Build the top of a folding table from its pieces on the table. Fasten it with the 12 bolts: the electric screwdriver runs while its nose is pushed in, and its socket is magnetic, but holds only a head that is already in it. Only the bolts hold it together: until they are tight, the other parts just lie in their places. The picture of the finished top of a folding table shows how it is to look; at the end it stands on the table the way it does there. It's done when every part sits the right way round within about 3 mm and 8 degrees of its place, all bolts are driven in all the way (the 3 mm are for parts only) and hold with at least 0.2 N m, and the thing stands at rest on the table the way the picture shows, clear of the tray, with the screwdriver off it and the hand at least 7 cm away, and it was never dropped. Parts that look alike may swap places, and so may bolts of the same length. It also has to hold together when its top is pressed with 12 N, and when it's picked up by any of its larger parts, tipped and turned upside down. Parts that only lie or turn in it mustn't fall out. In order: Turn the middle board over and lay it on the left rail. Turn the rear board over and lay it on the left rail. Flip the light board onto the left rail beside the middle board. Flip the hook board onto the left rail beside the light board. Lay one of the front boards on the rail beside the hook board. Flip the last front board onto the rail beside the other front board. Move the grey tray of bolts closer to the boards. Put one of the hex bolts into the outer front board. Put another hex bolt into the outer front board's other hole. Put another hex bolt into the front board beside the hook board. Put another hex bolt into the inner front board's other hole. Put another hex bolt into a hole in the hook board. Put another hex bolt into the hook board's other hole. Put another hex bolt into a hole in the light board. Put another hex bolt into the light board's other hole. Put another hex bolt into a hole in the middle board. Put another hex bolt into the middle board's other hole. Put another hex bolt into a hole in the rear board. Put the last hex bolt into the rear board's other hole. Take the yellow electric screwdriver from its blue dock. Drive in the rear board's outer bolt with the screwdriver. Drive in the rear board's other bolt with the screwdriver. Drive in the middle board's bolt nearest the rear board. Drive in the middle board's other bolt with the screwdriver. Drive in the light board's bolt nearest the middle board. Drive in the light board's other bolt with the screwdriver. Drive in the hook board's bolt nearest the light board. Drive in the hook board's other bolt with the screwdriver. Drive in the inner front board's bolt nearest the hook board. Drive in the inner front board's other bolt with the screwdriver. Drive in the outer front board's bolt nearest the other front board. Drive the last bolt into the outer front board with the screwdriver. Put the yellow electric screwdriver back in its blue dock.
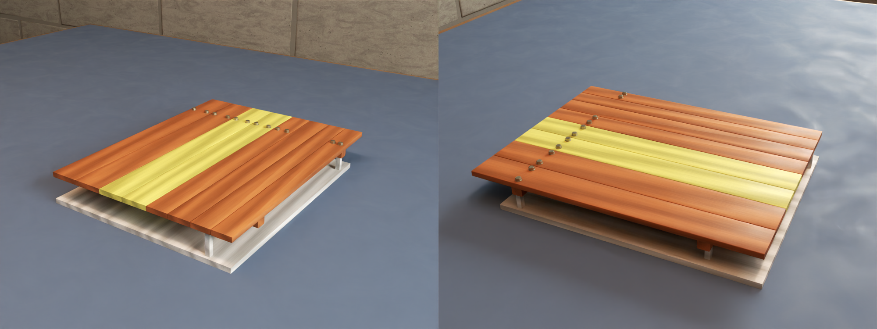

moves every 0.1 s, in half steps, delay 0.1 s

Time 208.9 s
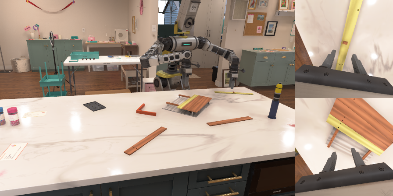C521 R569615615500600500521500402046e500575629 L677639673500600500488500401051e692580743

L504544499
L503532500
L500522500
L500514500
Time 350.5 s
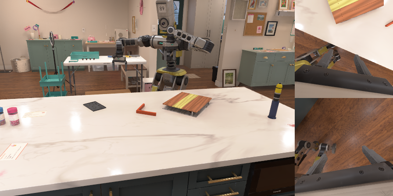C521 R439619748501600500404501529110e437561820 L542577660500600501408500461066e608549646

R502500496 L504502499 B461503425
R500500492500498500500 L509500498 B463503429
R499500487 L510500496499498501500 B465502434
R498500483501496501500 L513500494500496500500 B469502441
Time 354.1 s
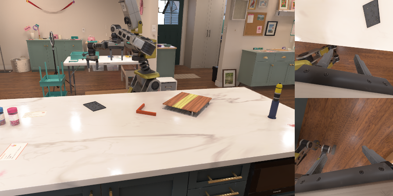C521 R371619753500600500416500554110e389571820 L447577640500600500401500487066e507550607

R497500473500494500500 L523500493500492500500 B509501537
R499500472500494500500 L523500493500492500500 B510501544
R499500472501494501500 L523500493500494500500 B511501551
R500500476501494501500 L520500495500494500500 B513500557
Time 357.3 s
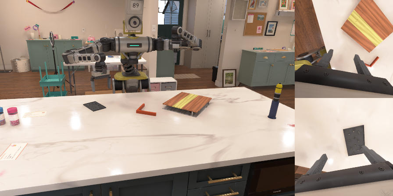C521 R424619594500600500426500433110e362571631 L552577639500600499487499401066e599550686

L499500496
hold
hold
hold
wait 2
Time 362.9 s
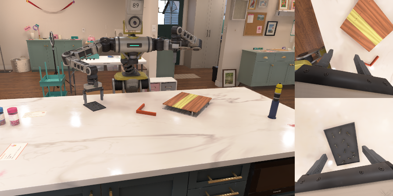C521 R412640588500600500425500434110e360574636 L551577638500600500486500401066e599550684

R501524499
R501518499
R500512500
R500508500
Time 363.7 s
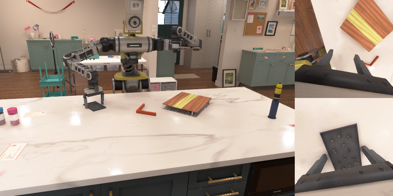C521 R412647587500600500425500434110e361577635 L551577638500600500486500401066e599550684

hold
hold
R500498500500500500494
hold
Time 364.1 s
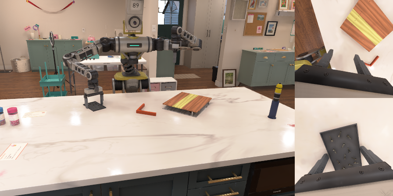C521 R412647587500600500425500434096e361577635 L551577638500600500486500401066e599550684

R500498500500500500494
hold
R500498500500500500490
R500498500500500500490
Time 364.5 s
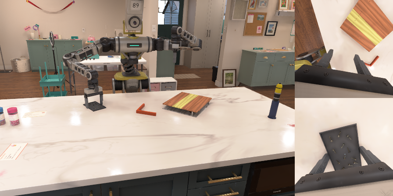C521 R412647587500600500425500434096e361577635 L551577638500600500486500401066e599550684

R500498500500500500490
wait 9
R500496500
R500490500
R500480500
R501468499
R500458500
R499446501
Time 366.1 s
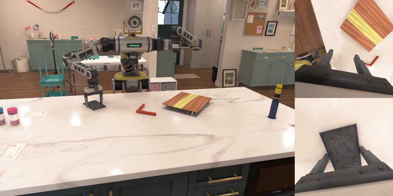C521 R412643587500600500425500434096e360575635 L551577638500600500486500401066e599550684

R500440503
R508446503500504500500
R517456507500510500500
R526466511500518500500
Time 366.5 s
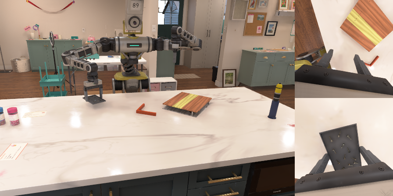C521 R413634587500600500424500435096e359573635 L551577638500600500486500401066e599550684

R537476518500526500500
R548486521500532500500
R554494524500536500500
R555498526500538500500
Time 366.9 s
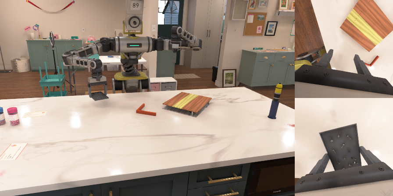C521 R420629590500600500413500450096e362574633 L551577638500600500486500401066e599550684

R555498528500540500500
R555496528500538500500
R555496528500538500500
R555498528500540500500
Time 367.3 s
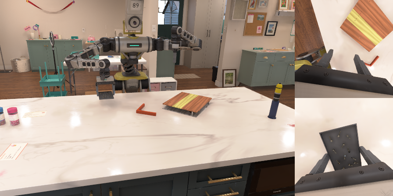C521 R432630596500600500403500478096e368580628 L551577638500600500486500401066e599550684

R555496528500540500500
R557496527500538500500
R557496527501538499500e544522480
R557498527500540497500
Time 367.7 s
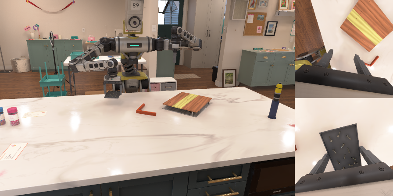C521 R444630602500600500400499507096e376586624 L551577638500600500486500401066e599550684

R557496527499540499500e545510476
R554498527500538500500e544504474
R550498525500536500500e542502478
R541506522500530500500e535500485
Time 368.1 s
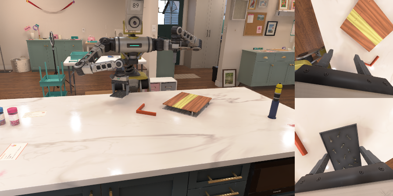C521 R456631608500600500407500536096e386589619 L551577638500600500486500401066e599550684

R530514516500522500500
R519526510501514499500e516510497
R511534506
R504536502500502500500
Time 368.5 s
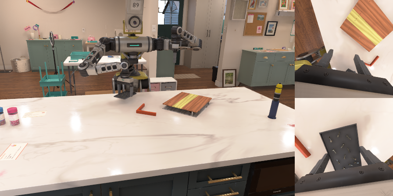C521 R463636611500600500415500553096e392591618 L551577638500600500486500401066e599550684

R503534500
R501528501
R501522501
R500514500
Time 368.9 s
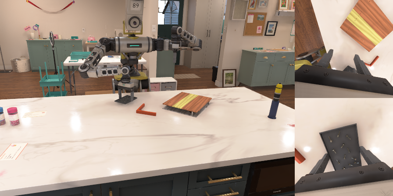C521 R464644611500600500415500553096e392593619 L551577638500600500486500401066e599550684

R500506500
R500502500
hold
hold
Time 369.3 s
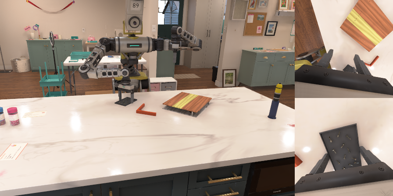C521 R464647611500600500415500553096e392594620 L551577638500600500486500401066e599550684

R500498500
hold
hold
hold
R500502500500502500514
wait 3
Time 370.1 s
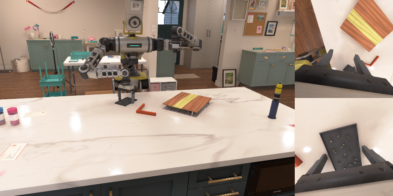C521 R464647611500600500416500554110e392595620 L551577638500600500486500401066e599550684

hold
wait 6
R500496500
R500488500
R500474500
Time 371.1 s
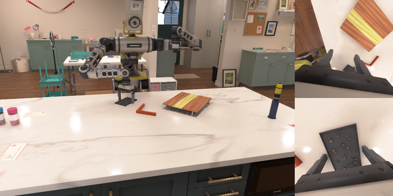C521 R464646611500600500416500554110e392595620 L551577638500600500486500401066e599550684

R499458501
R499444501500498500500
R499436499500496500500
R497440500501488501500
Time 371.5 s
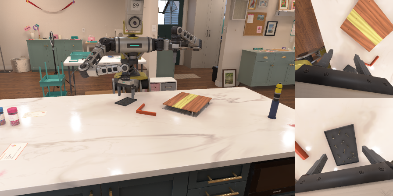C521 R464635612501600500415500553110e392591617 L551577638500600500486500401066e599550684

R496454501501476501500e498468483
R494474505500462500460
R491492505500448500460
R491504508500440500460
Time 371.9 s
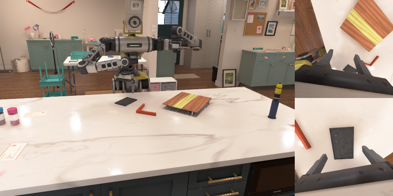C521 R463628612500600500406500533096e392586615 L551577638500600500486500401066e599550684

R491506505500438500460
R490508507500438500460e487482498
R491508505500436500460
R491508505500436500480
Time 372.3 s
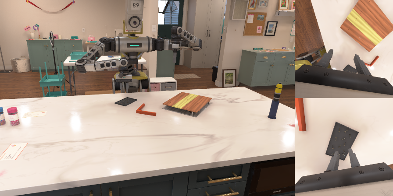C521 R460630614500600500402500481013e389582615 L551577638500600500486500401066e599550684

R490510507500438500500
R490508507500438500500
R490508507500436500500
R491508505500440500500
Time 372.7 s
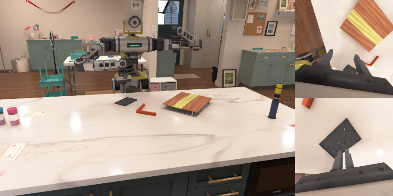C521 R459632615500600500418500443009e387581615 L551577638500600500486500401066e599550684

R491508505500448500500
R493506504500460500500
R496504504500472500500
R497502503500484500500
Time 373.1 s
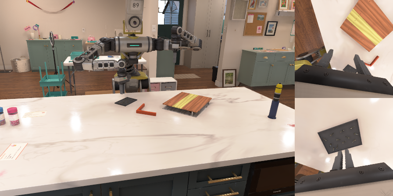C521 R457633616500600500443500418009e385580615 L551577638500600500486500401066e599550684

hold
hold
hold
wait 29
R504502499500508500500
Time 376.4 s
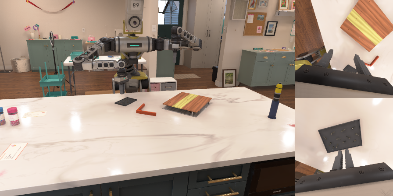C521 R457633616500600500446500416009e384579615 L551577638500600500486500401066e599550684

R507502496500518500500
R513504494500536500500
R519506491500556500500
R523506490500570500500
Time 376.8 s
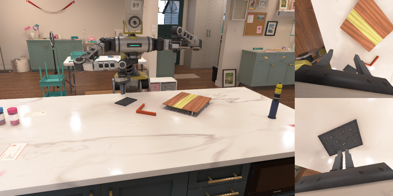C521 R459634615500600500431500428009e386581615 L551577638500600500486500401066e599550684

R525506489500576500500
R527506492500578500500
R526506490500578500500
R526508490500576500500
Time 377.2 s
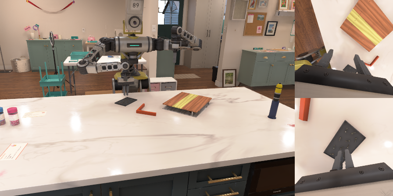C521 R464635613500600500403500477009e392585615 L551577638500600500486500401066e599550684

R523510490500574500500
R519518491500562500500
R513526488499544499500
R507528493499524499500e505508503
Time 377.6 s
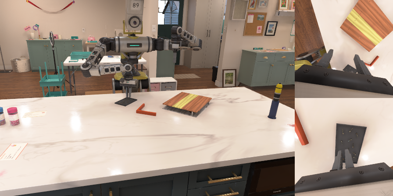C521 R469638611500600501403500526009e397590616 L551577638500600500486500401066e599550684

R503522495
R500514497500502500500
hold
R500500500
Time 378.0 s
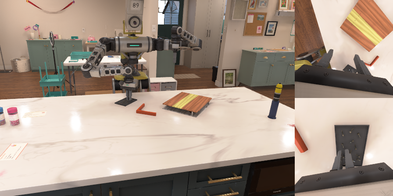C521 R469643610500600500406500533009e397592616 L551577638500600500486500401066e599550684

hold
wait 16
R499502496
R498504491
R495508488
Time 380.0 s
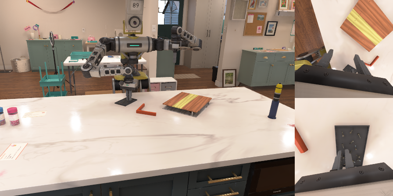C521 R469643609500600500406500533009e397592616 L551577638500600500486500401066e599550684

R495510488
R496510493
R500508497
R500510500
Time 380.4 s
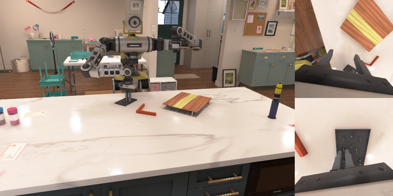C521 R468645607500600500406500533009e397592616 L551577638500600500486500401066e599550684

R499512501
R499510501
R500506500
hold
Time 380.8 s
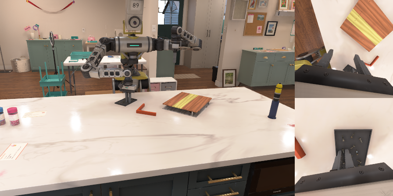C521 R468647607500600500406500533009e397592617 L551577638500600500486500401066e599550684

R501502499500500500503
R501502499500500500503
R500502500500500500495
hold
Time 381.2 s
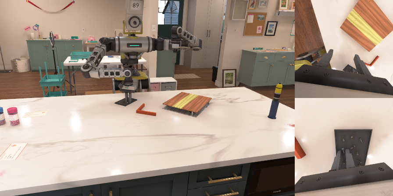C521 R468647607500600500406500533013e397592617 L551577638500600500486500401066e599550684

hold
hold
R500502500500500500495
hold
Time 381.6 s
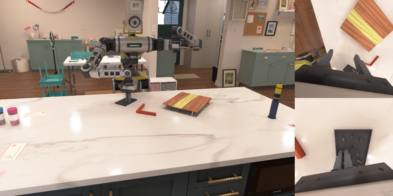C521 R468647607500600500406500533002e397592617 L551577638500600500486500401066e599550684

hold
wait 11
L500500500500500500460
R500492500 L496508496500506500460
R500480500 L492520491500514500466e500496497
